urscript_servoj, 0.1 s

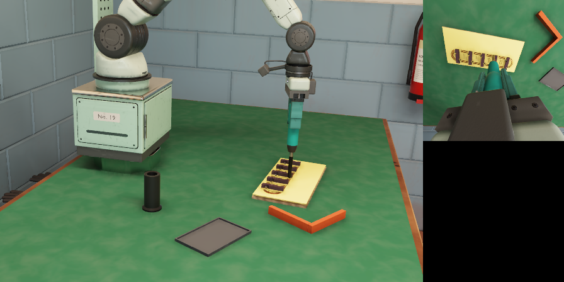R joints 3 38 3 104 -3 37 -12, 487 -39 187, 1 0 -100, 22 -97 0, 34. Camera 577 -1385 552, -21 93 -31, 97 24 4
servoj([0.0533, 0.6711, 0.0456, 1.8106, -0.0472, 0.6526, -0.2053])
rq_move(163)

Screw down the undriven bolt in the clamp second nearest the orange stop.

servoj([0.0542, 0.6624, 0.0457, 1.8246, -0.0471, 0.6472, -0.2056])
rq_move(254)
